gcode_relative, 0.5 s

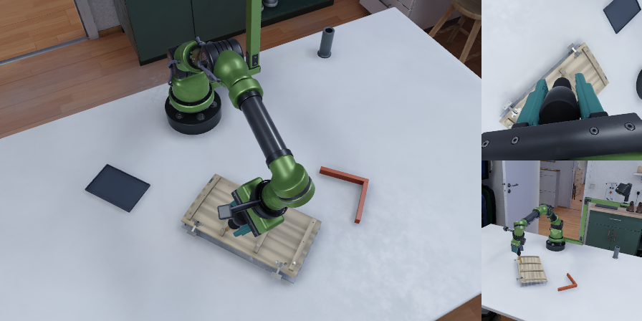R 481 -90 193, -35 -32 -88, -92 -8 40, 39. Camera 854 -260 967, -53 26 -81, 45 90 0

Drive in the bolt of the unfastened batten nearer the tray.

G91 G1 X5.5 Y46.0 Z8.5 A1.7 B-18.9 C-0.2 S0.1
